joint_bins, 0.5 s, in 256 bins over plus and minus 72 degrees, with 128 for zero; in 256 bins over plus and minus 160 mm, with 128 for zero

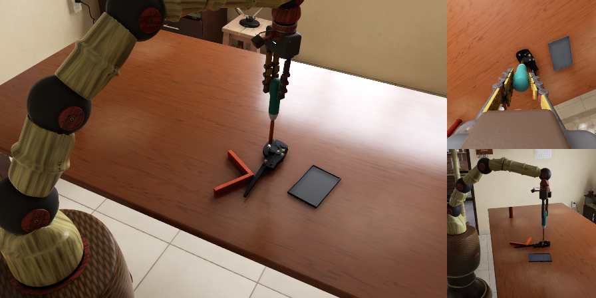R joints -6 32 10 61 2 77 5, 744 81 240, -2 3 -100, 0 -100 -3, 36. Torso joints 80. Base. Camera 56 -720 901, 41 64 -65, 84 -54 0

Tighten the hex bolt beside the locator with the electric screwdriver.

128 127 129 130 128 126 128 40 128 128 128 128
